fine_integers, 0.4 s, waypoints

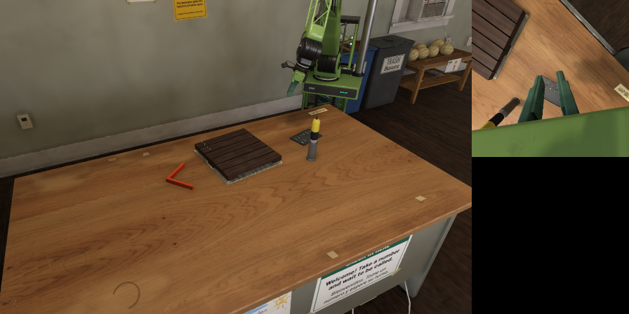R 732 -94 211, 10 -31 -95, -97 -24 -2, 23. Base. Camera 2253 238 876, -77 -31 -56, -37 93 -1
73190,-9410,21090,23034,-18106,4047,2300,0,0,0

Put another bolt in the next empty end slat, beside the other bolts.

74833,-6965,20282,18896,-18435,6287,2869,17,-11,1
